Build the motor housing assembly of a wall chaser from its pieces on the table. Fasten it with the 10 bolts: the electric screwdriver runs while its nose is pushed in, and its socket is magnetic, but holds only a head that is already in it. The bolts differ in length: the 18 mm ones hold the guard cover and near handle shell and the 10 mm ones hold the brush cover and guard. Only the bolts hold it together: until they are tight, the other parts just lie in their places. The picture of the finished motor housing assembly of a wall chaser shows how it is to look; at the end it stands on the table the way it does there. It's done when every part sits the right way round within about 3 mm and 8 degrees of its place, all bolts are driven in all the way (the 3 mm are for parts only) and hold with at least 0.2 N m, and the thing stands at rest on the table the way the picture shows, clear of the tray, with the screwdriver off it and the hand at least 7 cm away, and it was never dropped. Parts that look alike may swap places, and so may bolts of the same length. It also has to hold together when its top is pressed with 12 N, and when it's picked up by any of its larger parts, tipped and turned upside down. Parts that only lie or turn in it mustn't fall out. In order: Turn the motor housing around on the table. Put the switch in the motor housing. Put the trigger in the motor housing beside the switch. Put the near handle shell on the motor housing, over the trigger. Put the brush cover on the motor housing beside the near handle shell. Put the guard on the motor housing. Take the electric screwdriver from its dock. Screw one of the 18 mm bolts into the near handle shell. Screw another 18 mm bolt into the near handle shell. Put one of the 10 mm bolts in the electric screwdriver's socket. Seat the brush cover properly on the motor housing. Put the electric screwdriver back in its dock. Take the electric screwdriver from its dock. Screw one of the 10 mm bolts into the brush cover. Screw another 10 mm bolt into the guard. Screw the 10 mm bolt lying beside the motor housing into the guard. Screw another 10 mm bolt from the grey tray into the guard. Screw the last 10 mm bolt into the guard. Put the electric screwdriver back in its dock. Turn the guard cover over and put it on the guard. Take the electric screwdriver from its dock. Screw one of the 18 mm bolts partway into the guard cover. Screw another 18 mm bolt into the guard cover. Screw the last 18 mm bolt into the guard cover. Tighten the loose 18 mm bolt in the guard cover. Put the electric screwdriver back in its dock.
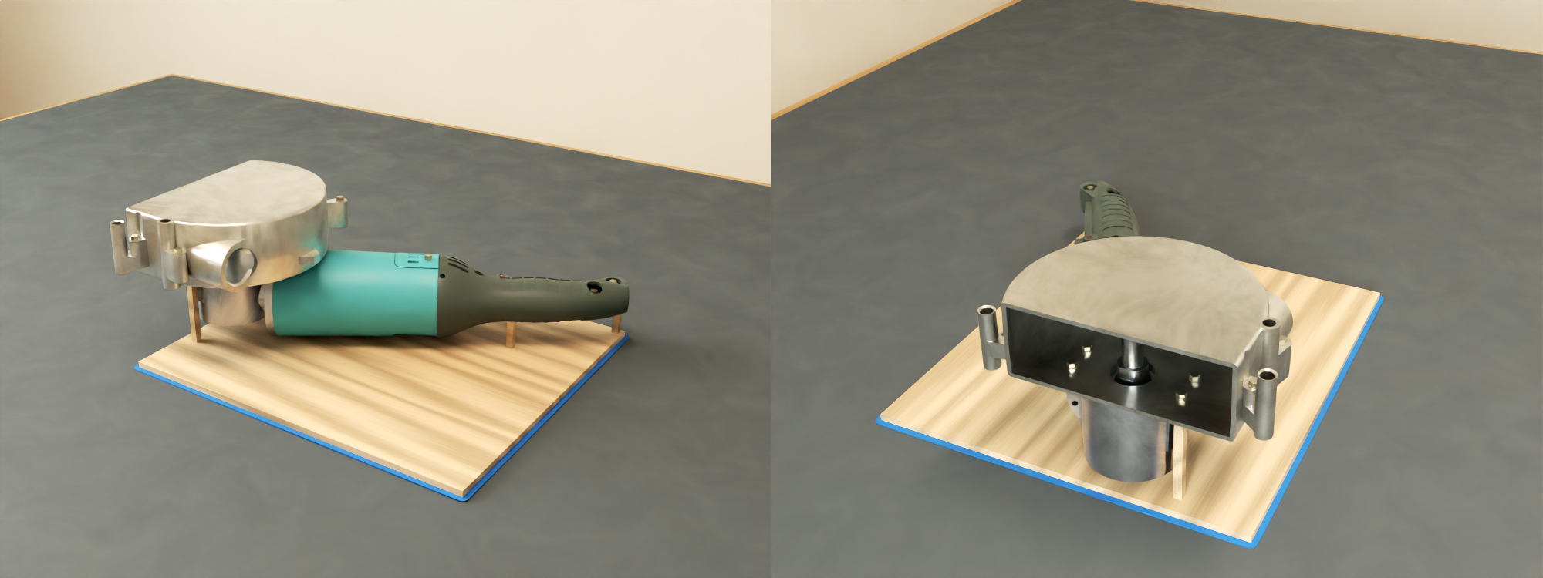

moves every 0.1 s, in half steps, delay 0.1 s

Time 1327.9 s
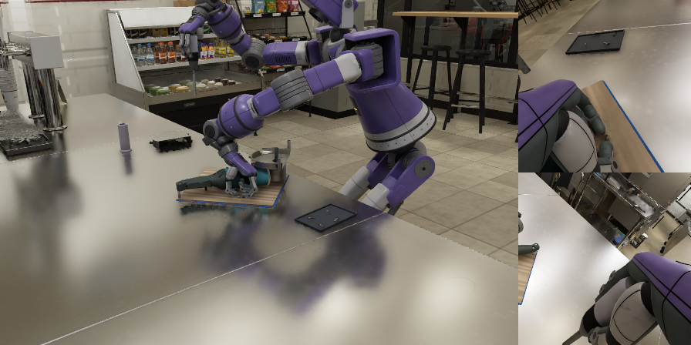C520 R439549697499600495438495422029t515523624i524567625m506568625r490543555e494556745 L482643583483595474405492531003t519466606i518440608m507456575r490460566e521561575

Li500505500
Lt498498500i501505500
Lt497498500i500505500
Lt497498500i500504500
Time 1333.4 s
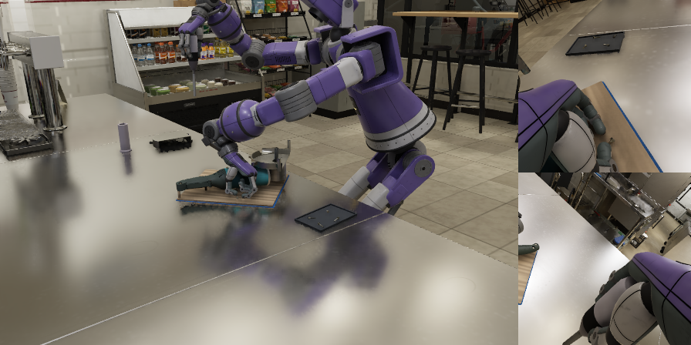C520 R438549697499600495438496422029t515523624i524567625m506567625r490543555e494556745 L482643583484595473405493531006t517469604i518439608m506457574r490459566e523568574

hold
hold
Lt496505501
Lt496504500
Lt496505501
Lt496503500
Lt496504501
Lt496503500
Lt496504500
Lt497503499
Lt496504500
Lt497503500
Lt496504501
Lt496503500
Lt496504500
Lt496503499
Lt496504500
Lt496502500
Lt496504501
Lt496503500
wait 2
Lt496504500
Lt496503499
L498492511t496504500
R500498500 L498470511t496502500e491476503
R499498498 L498442511t496504501e489452498
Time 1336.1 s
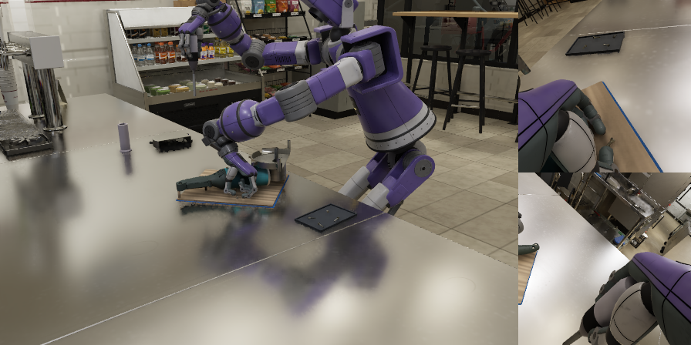C520 R438549697499600495438496422029t515523624i524567625m506567625r490543555e494556745 L482642583485595473405494531010t517473605i518439608m506457574r490459566e523566574

R499496498 L500418506t498502499e491430493
R501496497 L503400503496500499500t500501500e495412491
R501496497 L503390503493492505500t503493500e498400494
R501500496 L502400506490482512500t503491500e502412499
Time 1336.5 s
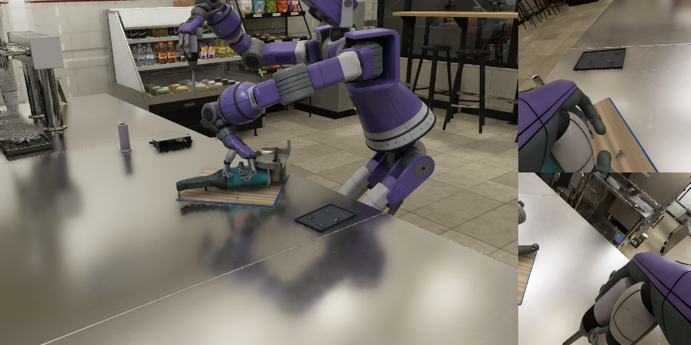C520 R438548696499600495438495422029t515523624i524567625m506567625r490543555e494555745 L482627584484595472406494532013t514476605i518439608m506457574r490459566e522554572

R501498496 L502426510484468525500t503492499
R502496493 L502456510478458534500e503468501
R502500493 L502486510477454536500
R502498493 L498496511478454538500
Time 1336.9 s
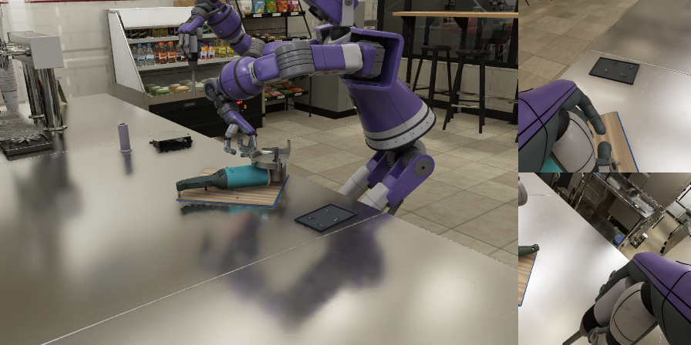C520 R438549695499600495438495422029t515523624i524567625m506567625r490543555e494555744 L482610585475585454403476509004t518467605i518439608m506457574r490459566e523540572

R500498494 L497500510480454537500t500500501
R500496494 L497500510480454539500
R499496492 L495502508483454540500t500500501e494496507
R499496492 L495502508485452540500
